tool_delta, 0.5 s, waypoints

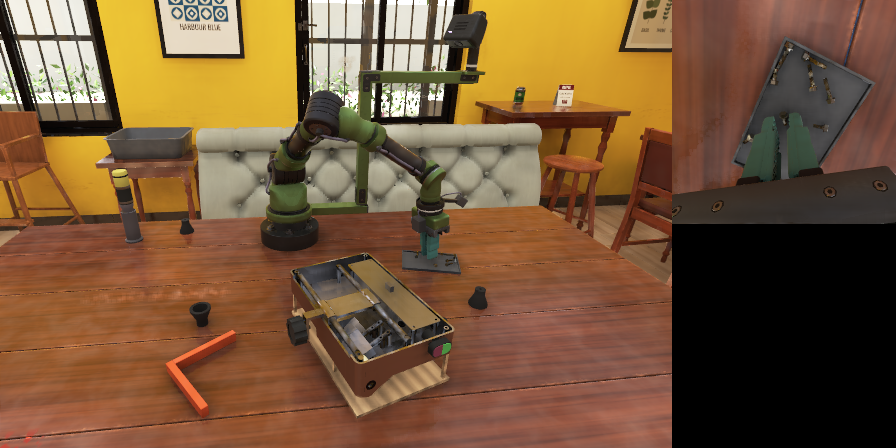R 254 510 941, 11 99 6, 45 1 -89, 13. Camera 535, 0 42 91, 100 -1 0

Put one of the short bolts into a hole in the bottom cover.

R512501510500500500500
